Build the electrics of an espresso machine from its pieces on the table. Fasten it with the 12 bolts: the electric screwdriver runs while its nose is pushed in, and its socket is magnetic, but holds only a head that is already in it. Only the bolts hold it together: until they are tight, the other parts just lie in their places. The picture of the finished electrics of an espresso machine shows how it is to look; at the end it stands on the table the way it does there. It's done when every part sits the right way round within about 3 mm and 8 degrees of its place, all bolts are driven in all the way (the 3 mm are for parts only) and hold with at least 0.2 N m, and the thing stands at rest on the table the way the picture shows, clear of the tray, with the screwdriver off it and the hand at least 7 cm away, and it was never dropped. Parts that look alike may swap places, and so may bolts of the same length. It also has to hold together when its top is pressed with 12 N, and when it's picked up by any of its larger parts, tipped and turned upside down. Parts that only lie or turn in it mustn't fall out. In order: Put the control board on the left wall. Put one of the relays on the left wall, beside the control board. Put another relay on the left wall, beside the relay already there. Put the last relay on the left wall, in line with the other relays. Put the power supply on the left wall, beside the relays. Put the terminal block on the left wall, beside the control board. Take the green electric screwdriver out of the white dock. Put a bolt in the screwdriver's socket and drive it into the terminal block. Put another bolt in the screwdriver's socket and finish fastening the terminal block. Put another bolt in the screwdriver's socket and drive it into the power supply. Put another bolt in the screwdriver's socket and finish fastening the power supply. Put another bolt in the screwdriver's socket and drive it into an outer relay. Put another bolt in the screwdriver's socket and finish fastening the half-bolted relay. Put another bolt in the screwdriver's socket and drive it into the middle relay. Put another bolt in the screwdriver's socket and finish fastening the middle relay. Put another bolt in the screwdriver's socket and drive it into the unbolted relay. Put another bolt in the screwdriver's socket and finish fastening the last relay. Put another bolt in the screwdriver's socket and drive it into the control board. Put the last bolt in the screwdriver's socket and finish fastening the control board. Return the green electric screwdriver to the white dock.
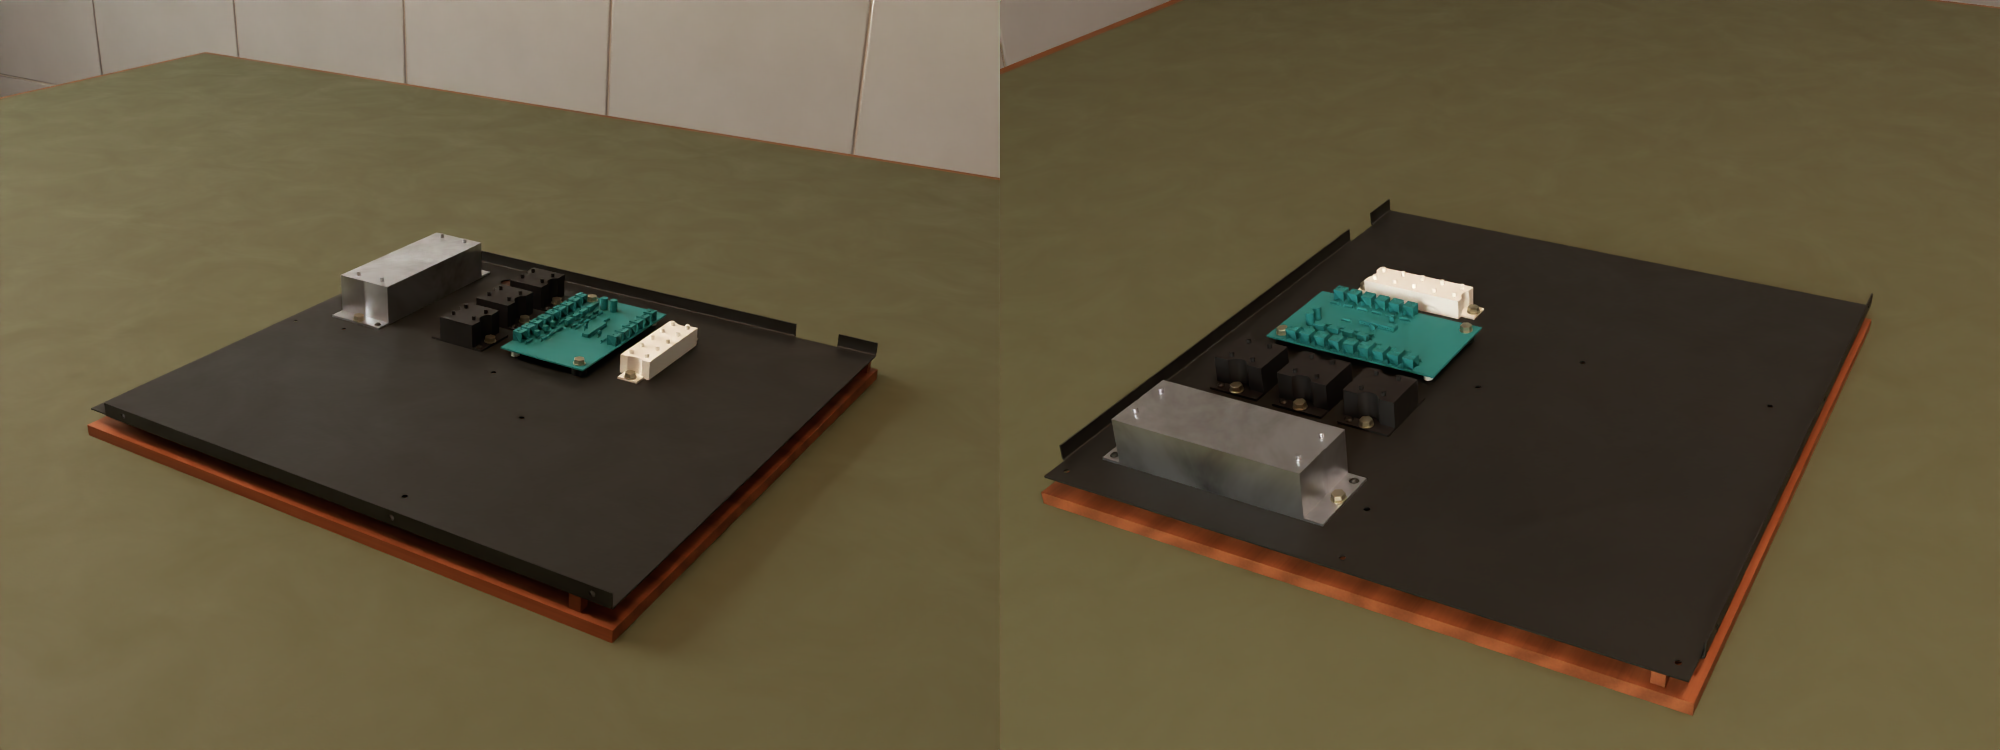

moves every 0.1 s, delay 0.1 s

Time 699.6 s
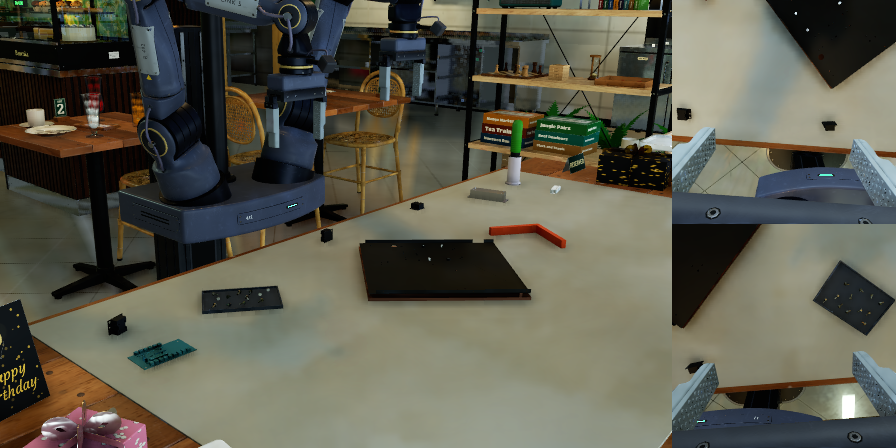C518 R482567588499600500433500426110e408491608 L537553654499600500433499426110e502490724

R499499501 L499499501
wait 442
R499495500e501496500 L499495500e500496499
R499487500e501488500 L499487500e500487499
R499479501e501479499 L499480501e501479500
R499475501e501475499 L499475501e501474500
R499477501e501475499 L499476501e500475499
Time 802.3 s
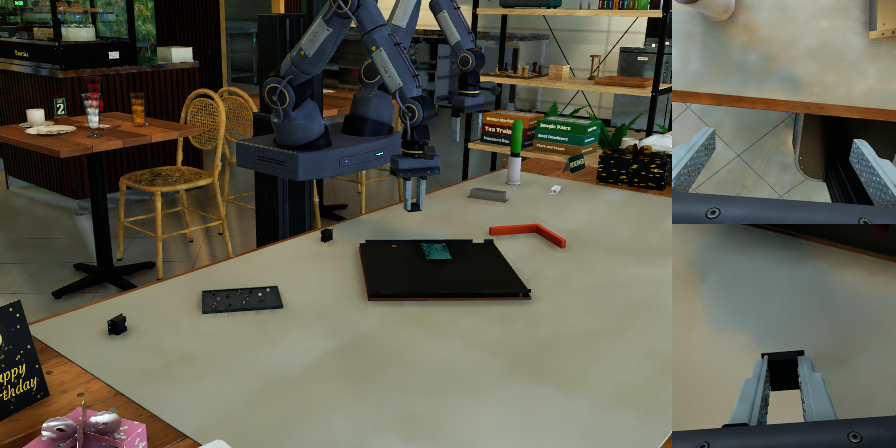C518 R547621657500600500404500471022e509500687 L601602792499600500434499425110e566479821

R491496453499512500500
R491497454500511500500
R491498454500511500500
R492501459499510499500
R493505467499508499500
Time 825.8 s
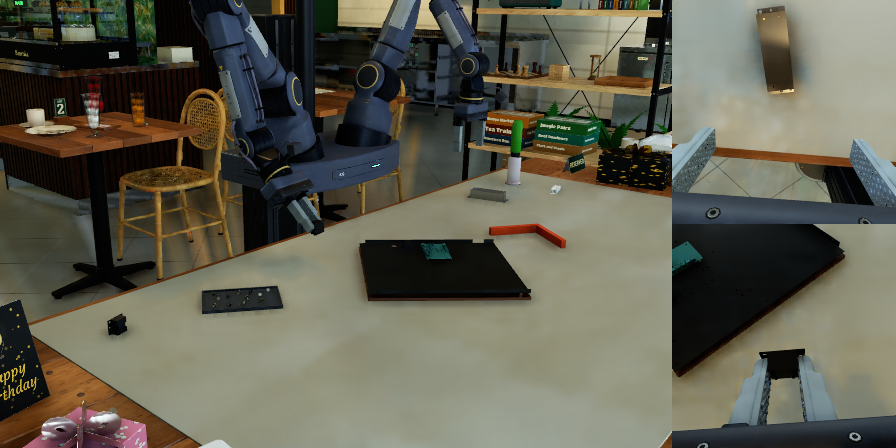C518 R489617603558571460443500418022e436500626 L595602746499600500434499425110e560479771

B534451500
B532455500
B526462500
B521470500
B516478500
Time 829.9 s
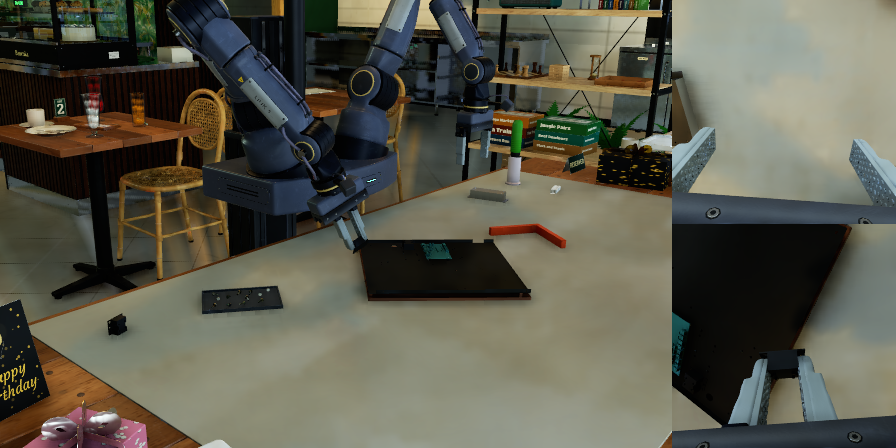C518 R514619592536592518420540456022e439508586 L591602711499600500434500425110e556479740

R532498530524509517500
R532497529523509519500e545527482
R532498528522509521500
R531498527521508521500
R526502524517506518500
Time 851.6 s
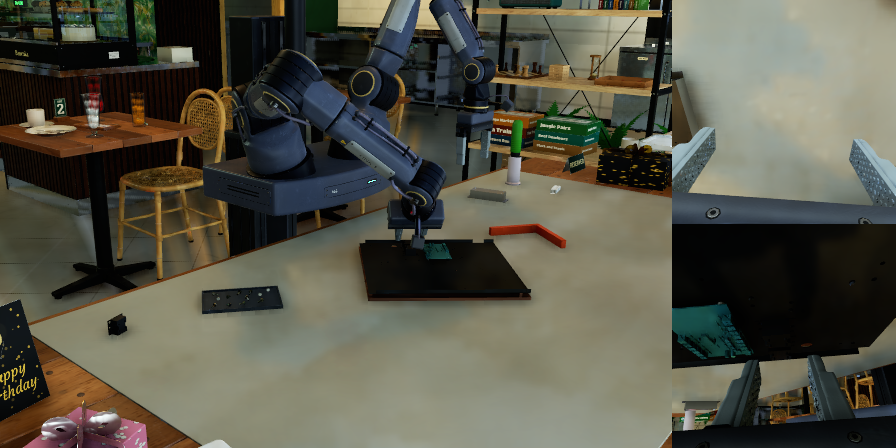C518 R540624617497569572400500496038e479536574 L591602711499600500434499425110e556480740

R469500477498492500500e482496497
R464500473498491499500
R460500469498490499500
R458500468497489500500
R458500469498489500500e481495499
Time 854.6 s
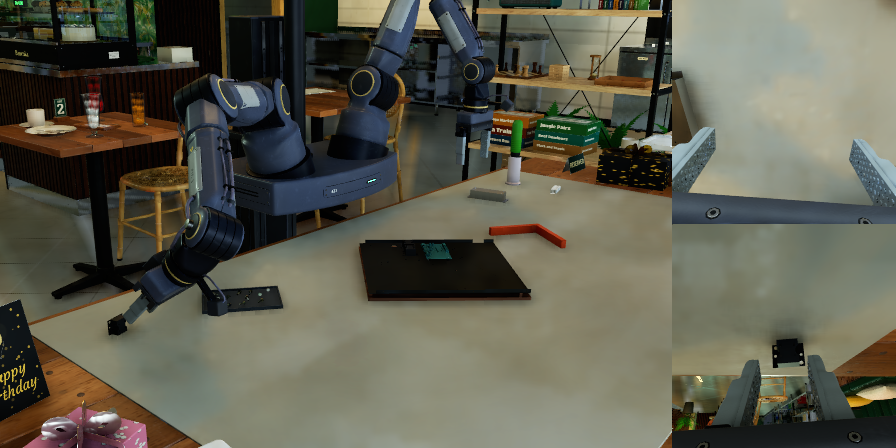C518 R417627522436570532456501410038e441546570 L591602711499600500434500425110e556479740

R494505503
R497502503
hold
hold
hold
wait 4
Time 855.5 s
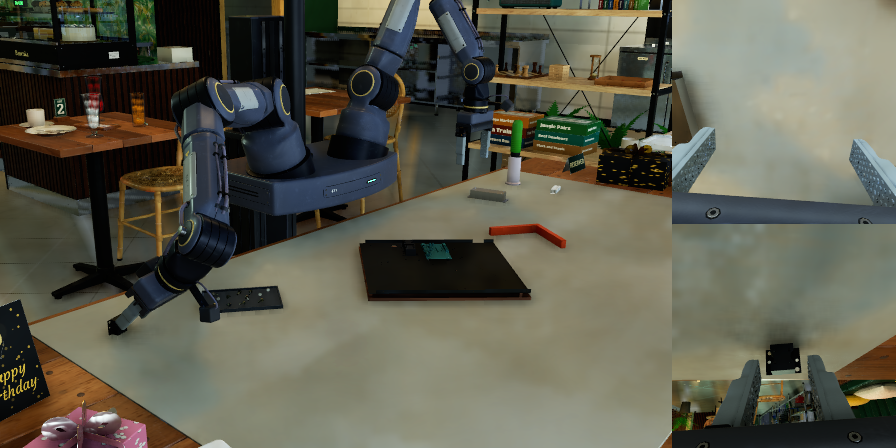C518 R414629523436570531456500410038e440548570 L591602711499600500434500425110e556479740

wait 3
R499500502
R497502503
R493505505
R490508507
R490508507
R491507507499501500500
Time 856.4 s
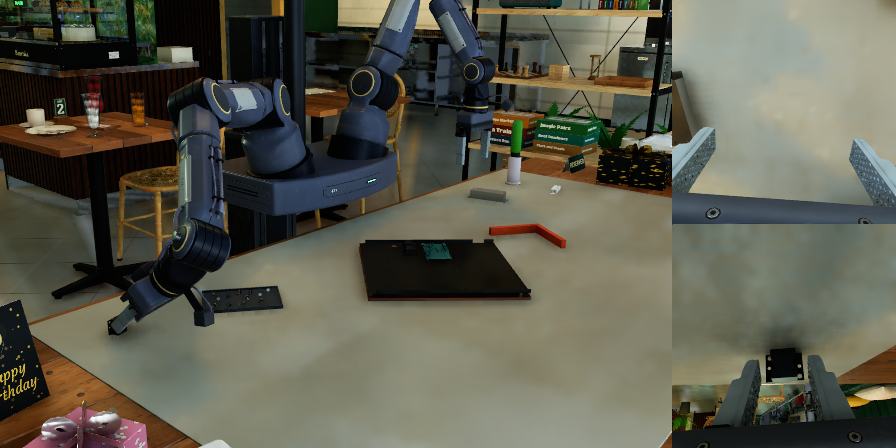C518 R411632525436570531456500410038e438548571 L591602711499600500434500425110e556479740

R494506505
R496503503
hold
hold
R500499501500499499462
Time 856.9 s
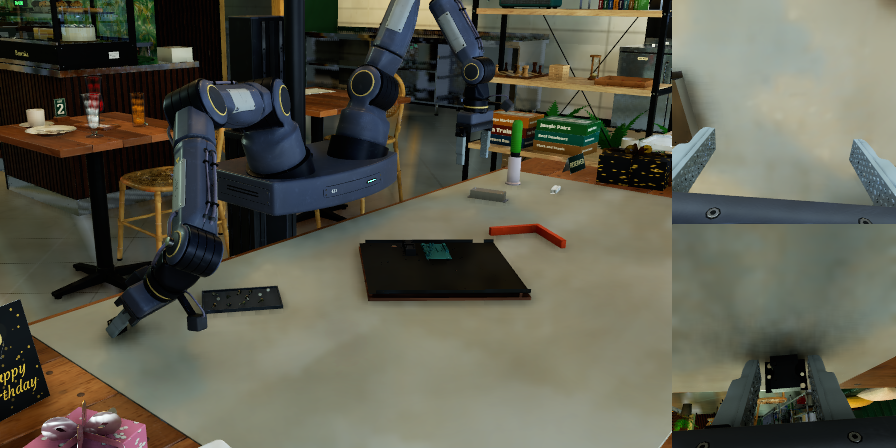C518 R409635526436570531456500410038e437548571 L591602711499600500434500425110e556479740

hold
R500499501500500500500
hold
hold
hold
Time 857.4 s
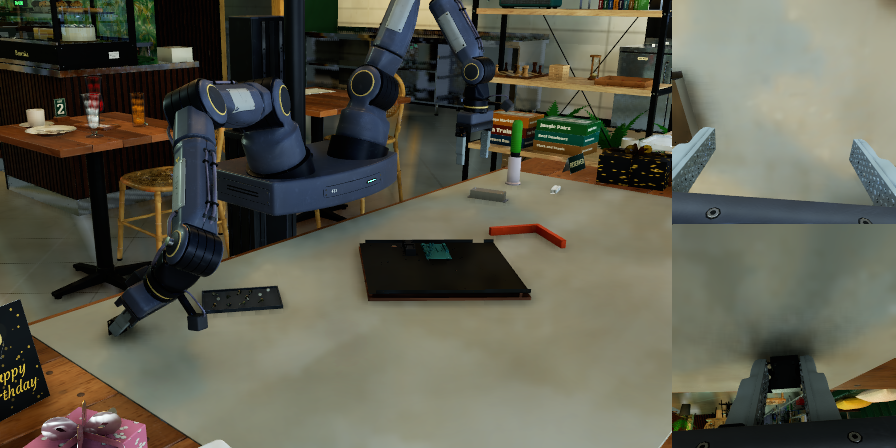C518 R409635526436570531456500410022e436548571 L591602711499600500434500425110e556479740

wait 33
R500497501
R500495501
R500490501
R501483502
R505478505498501500500
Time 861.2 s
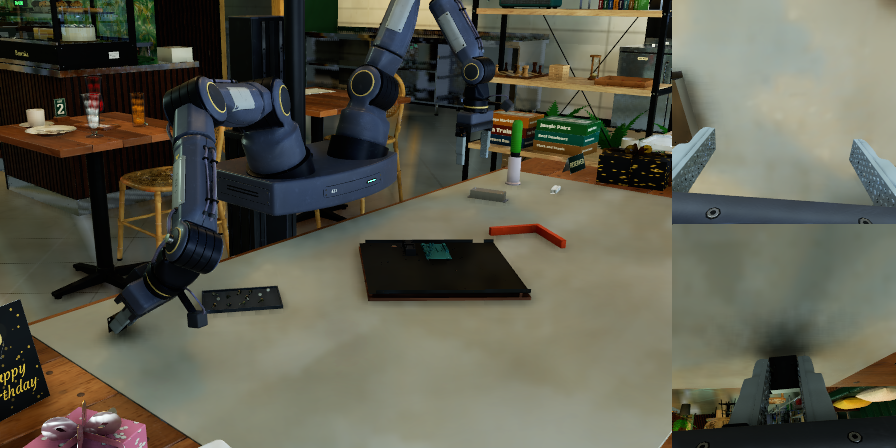C518 R409633526436570531456500410021e436547571 L591602711499600500434500425110e556479740

R512477509494502499500
R523482515490503498500e495464510
R532489521488503498500
R538494525485504498500
R541497526484505496500e502468512
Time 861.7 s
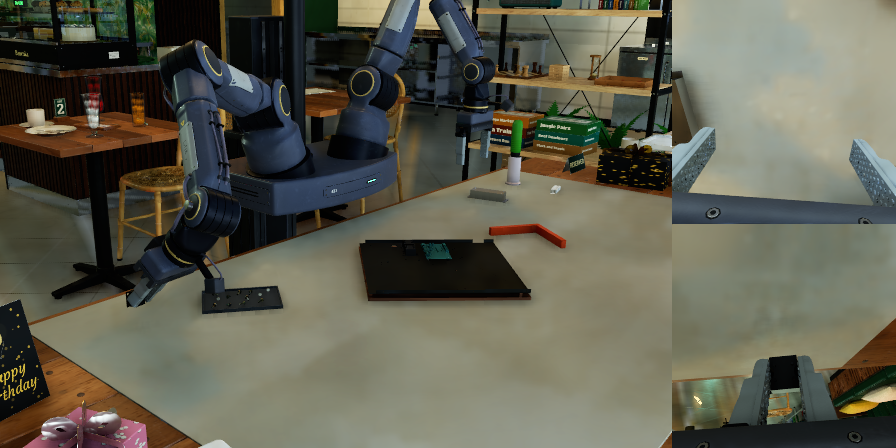C518 R418624532438575523453489412021e435530576 L591602711499600500434500425110e556479740

R541498526484506495500
R542498527484506495500
R543498528484506495500
R543498528484506494500e509481509
R543498527484507493500
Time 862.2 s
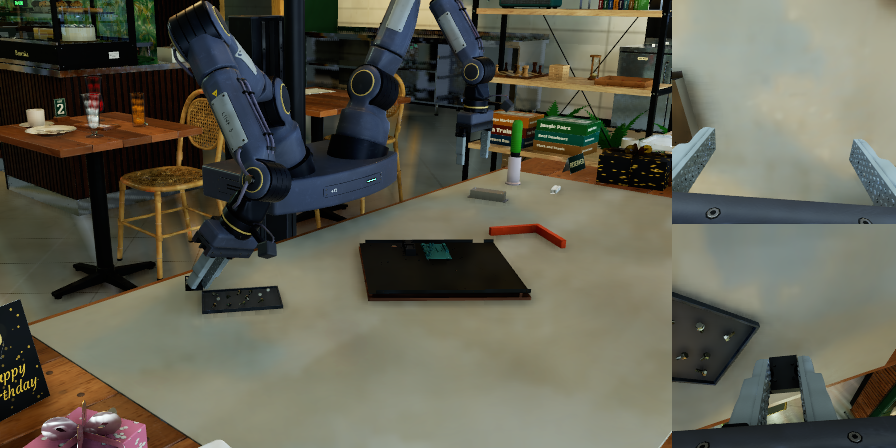C518 R441623546446584504444467424021e439514582 L591602711499600500434500425110e556479740

R544498527484507493500
R544498527485507493500
R545497527485507492500e516492504
R543496527485506491500
R543496528485506491500
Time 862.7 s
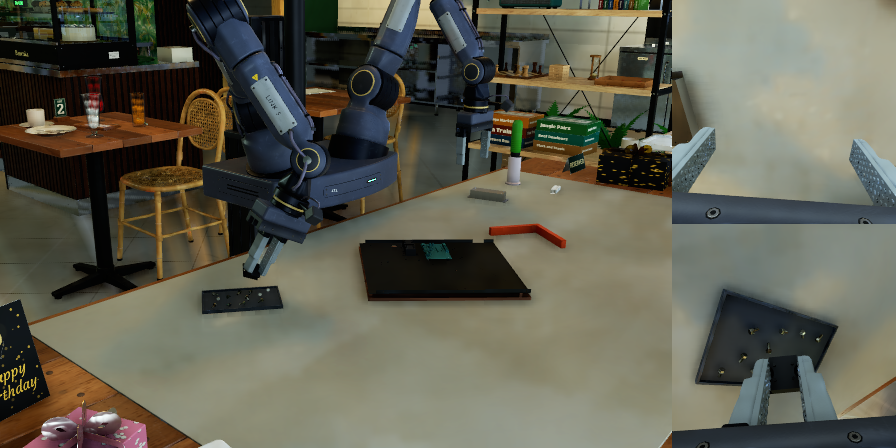C518 R465622560456588484431455444021e447507585 L591602711499600500434500425110e556479740

R543497528486507490500
R542498527487507490500e525504495
R542498527487507489500
R543497527487507489500
R544496528487507489500
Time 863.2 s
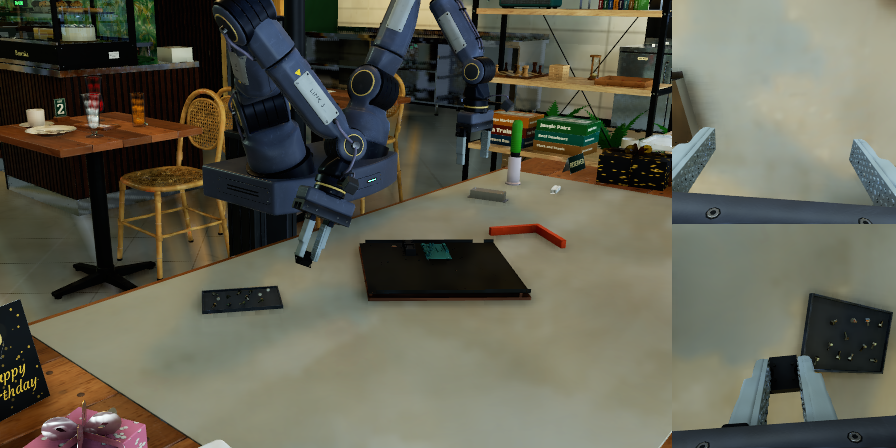C518 R489621575469588464417457465021e460507585 L591602711499600500434500425110e556479740

R544496528487506488500e540512499
R543497528488506487500
R543497527489506487500
R543496527489506486500
R543496528489505486500e547515512
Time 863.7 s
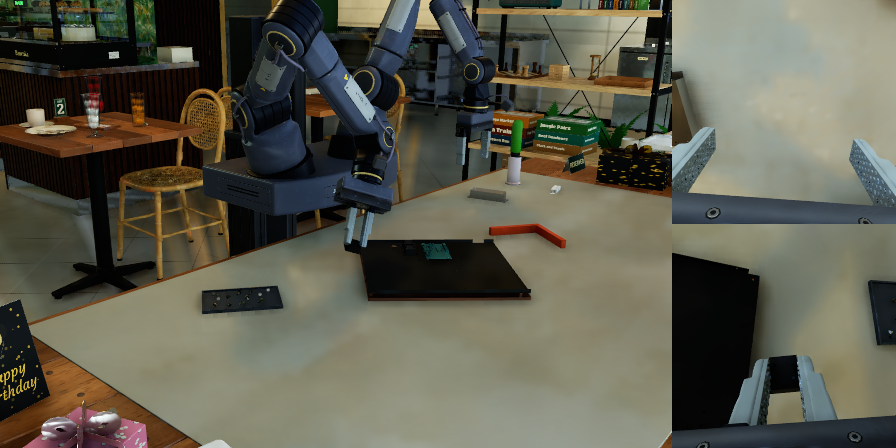C518 R513619589483583447406471484021e483513585 L591602711499600500434500425110e556479740

R544496529489505486500
R542497527490505486500
R538500524492504487500
R530505519494503489500
R521510513495502492500e525519512
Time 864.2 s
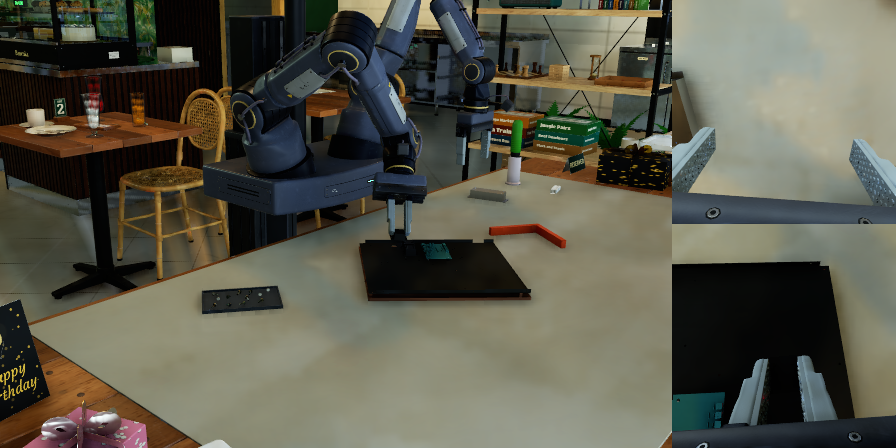C518 R536618604498574433400494496021e507520595 L591602711499600500434500425110e556479740

R511515507497501495500
R504516503
R500514501
R499511500
R498508500
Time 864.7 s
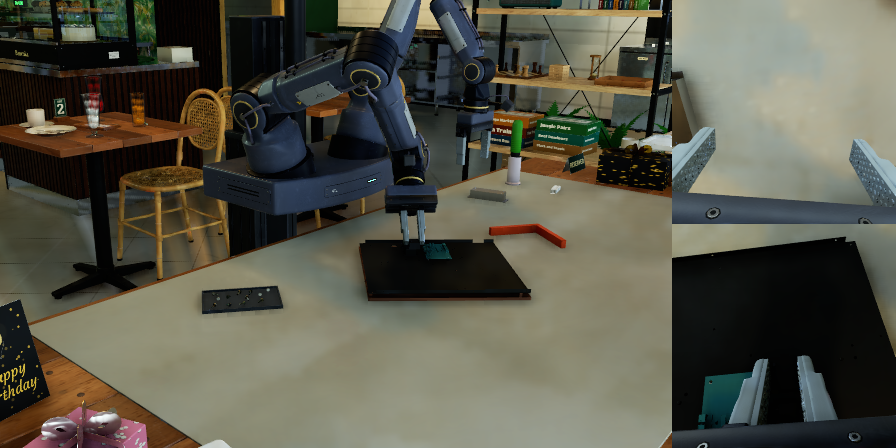C518 R543625608502571429400502499021e516529599 L591602711499600500434499425110e556479740

R499504500
hold
hold
hold
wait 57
R498501500
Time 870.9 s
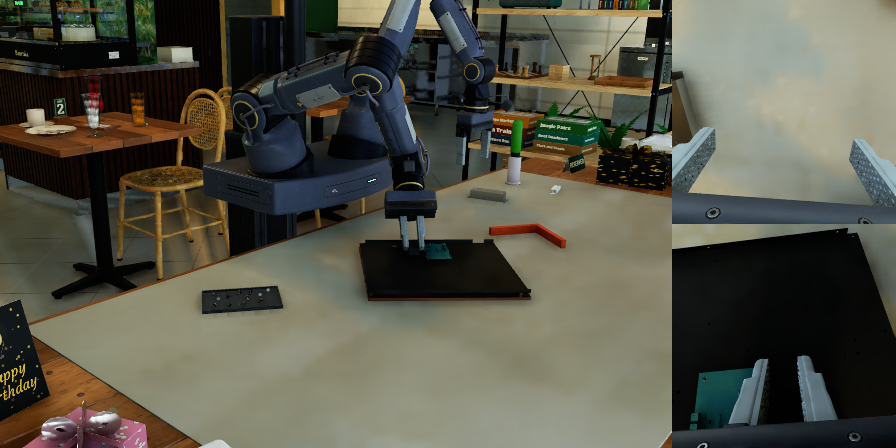C518 R543627608502571429400502499021e517531599 L591602711499600500434499425110e556479740

R498502499
R498503499
R498504499
R498505500
R499504500
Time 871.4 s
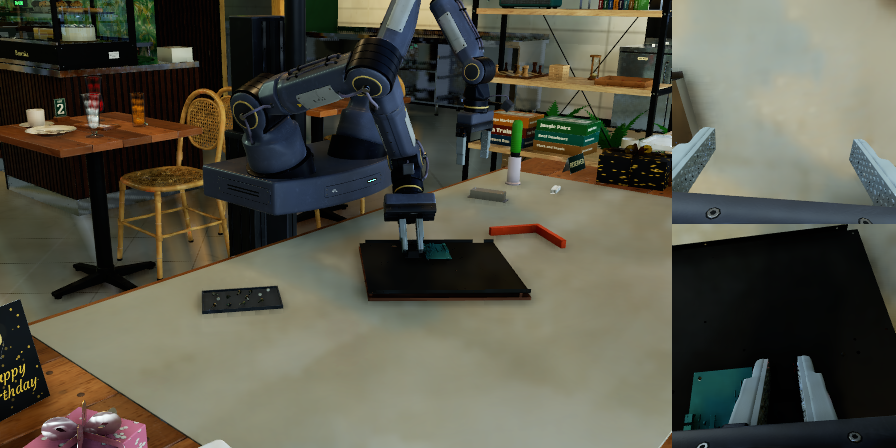C518 R542629607502571429400502499021e518532599 L591602711499600500434499425110e556479740

R499503500
R499502500
R499502500
hold
R499501500
